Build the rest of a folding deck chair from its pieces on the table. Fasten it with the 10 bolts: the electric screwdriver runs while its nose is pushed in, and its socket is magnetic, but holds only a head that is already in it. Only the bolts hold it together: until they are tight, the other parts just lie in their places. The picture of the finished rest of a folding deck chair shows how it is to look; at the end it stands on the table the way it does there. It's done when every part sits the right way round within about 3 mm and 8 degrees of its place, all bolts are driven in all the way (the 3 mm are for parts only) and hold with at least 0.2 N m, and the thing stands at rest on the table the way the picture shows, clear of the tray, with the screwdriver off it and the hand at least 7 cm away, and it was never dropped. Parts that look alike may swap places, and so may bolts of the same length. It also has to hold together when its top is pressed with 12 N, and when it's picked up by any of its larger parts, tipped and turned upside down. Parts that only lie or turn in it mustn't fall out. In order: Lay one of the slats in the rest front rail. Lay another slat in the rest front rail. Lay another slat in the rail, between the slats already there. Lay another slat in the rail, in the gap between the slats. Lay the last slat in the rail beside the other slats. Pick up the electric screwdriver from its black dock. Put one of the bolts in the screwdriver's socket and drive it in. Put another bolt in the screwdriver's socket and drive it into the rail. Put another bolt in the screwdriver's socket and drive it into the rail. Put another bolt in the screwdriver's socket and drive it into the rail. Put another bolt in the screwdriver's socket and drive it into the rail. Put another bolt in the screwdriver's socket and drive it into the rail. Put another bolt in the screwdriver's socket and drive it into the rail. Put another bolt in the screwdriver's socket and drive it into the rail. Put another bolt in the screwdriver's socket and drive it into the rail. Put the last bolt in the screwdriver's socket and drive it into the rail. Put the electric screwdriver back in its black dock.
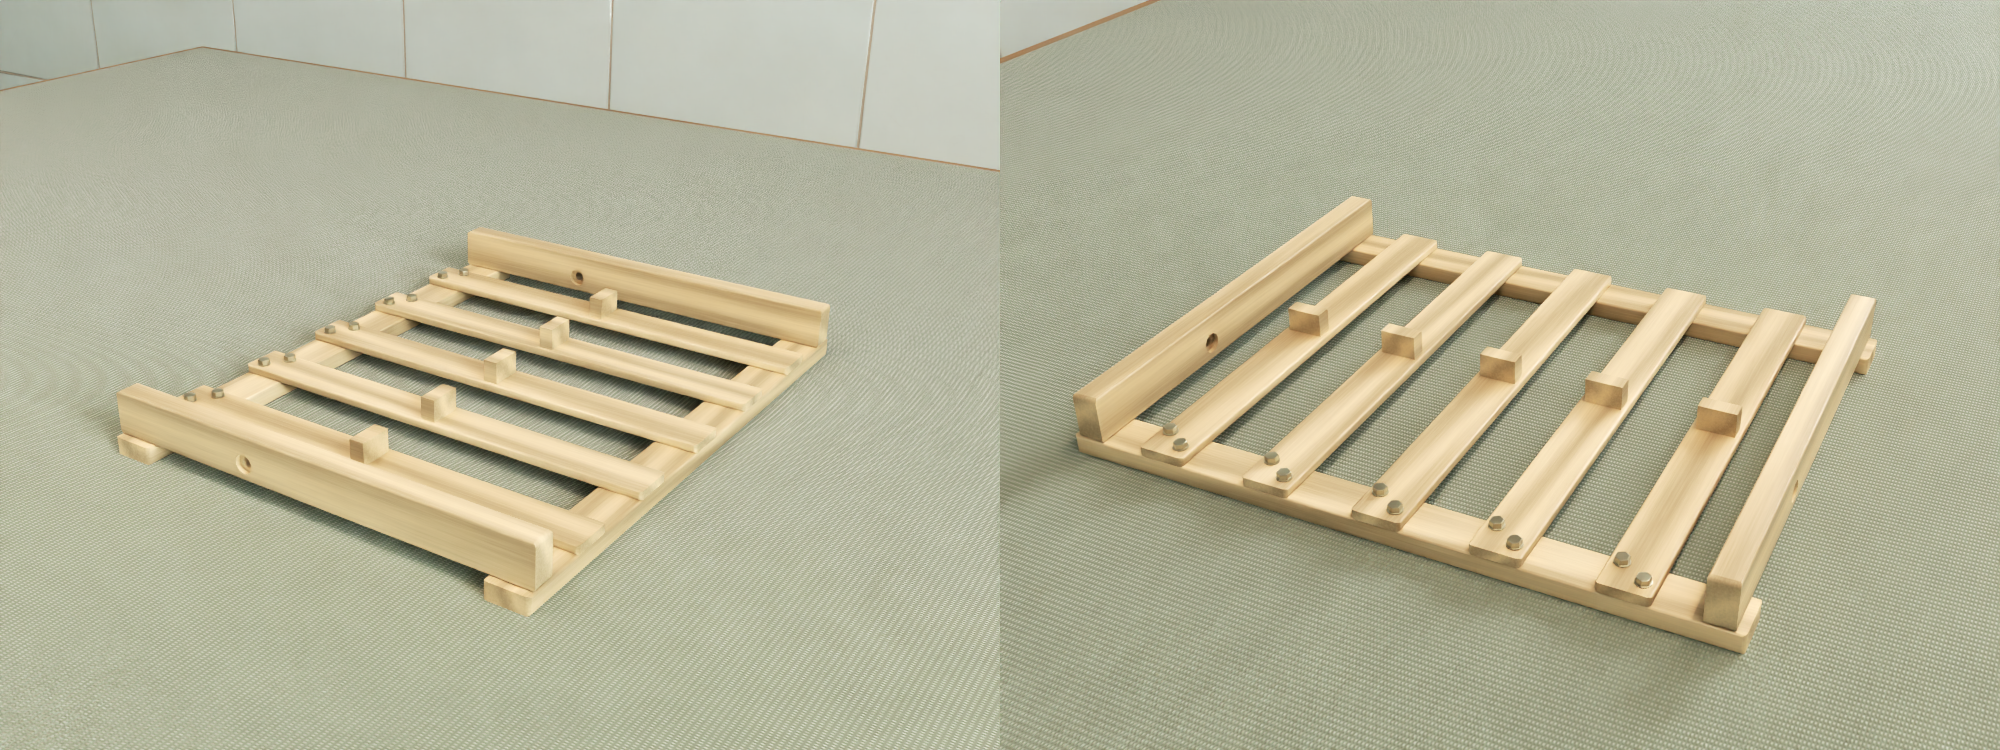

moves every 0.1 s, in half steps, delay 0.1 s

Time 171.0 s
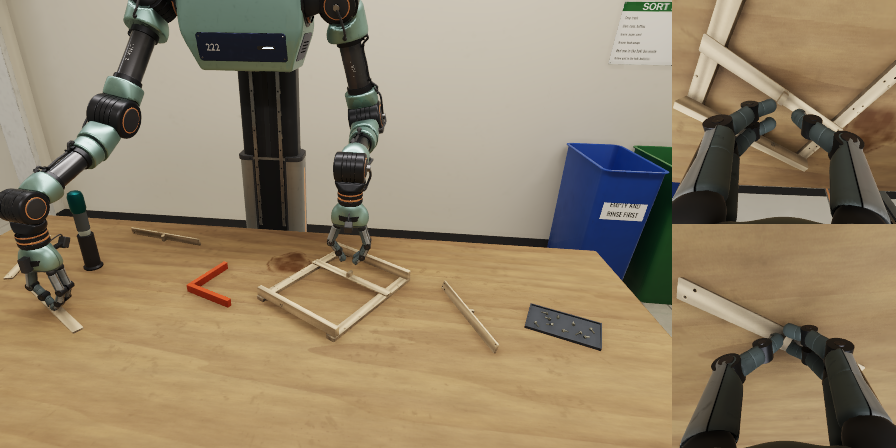C525 R340646453500600500599501486000t500491645i512507646m488509646e363555522 L510634485501600503401501513016t500517646i512484646m488484646e523564563

hold
hold
hold
hold
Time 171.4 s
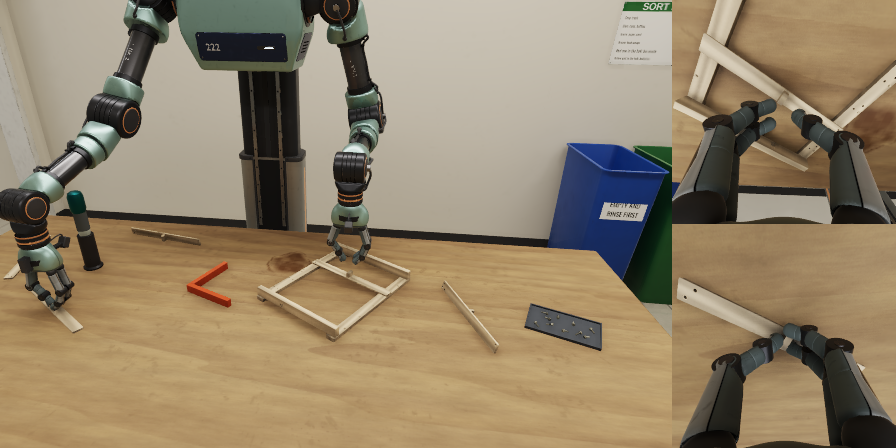C525 R340646453500600500599501486000t500491645i512507646m488509646e362555522 L510634485501600503401501513016t500517646i512484646m488484646e523564563

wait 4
Ri500498499
hold
hold
hold
R500496502
R502492502
R502488502
R500478502
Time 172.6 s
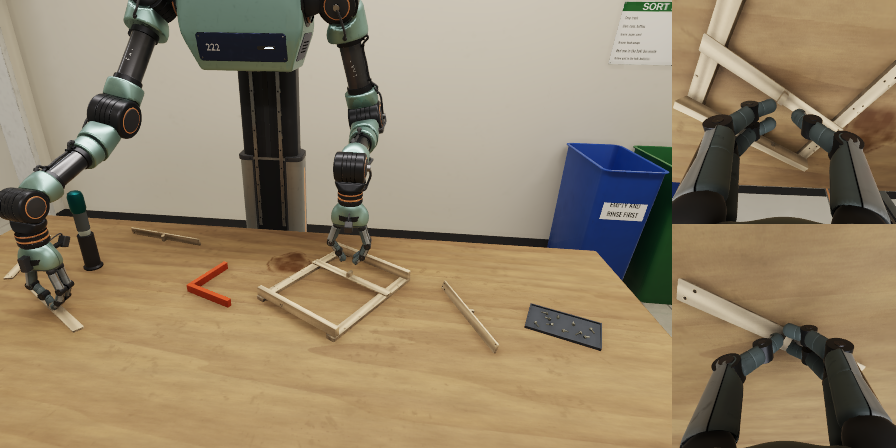C525 R340645453500600500599501486000t500491645i512507646m488509646e362555523 L510634485501600503401501513016t500517646i512484646m488484646e523564563

R500466502
R500458502
R502462502
R501470504
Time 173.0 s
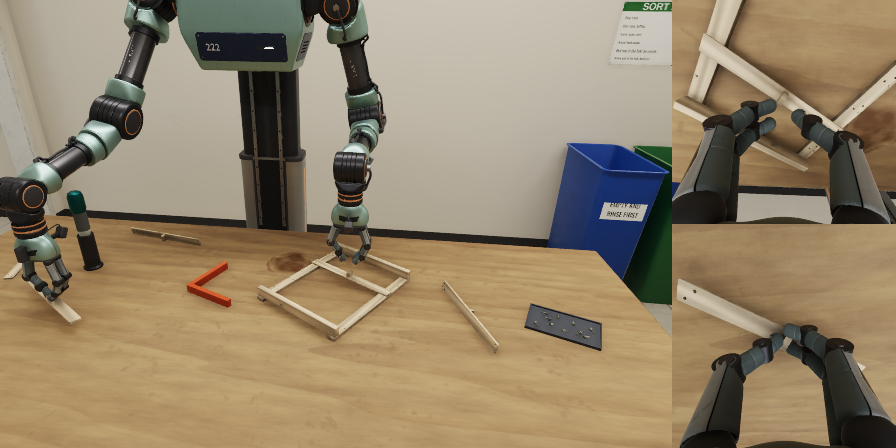C525 R340639453499600500599501486000t500491645i512507646m488509646e362557526 L510634485501600503401501513016t500517646i512484646m488484646e523564563

R500484502
R500494502
hold
hold
hold
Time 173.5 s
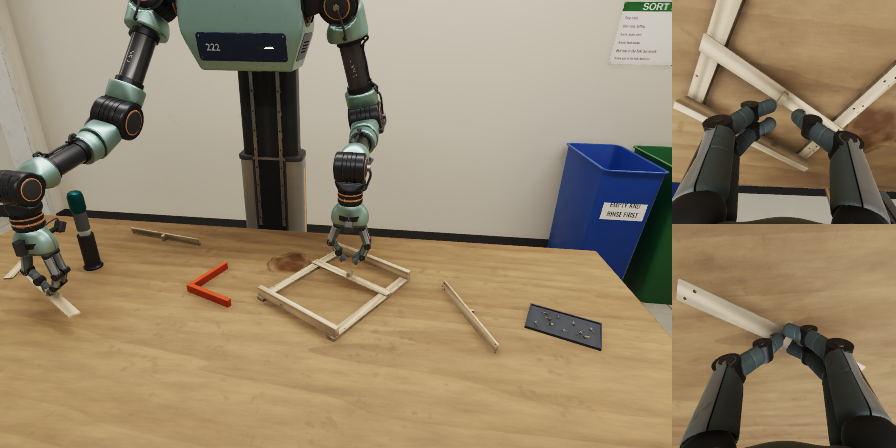C525 R340636453499600500599501486000t500491645i512507646m488509646e362557527 L510634485501600503401501513016t500517646i512484646m488484646e523564563

hold
hold
hold
Rt500503499
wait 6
B499505500
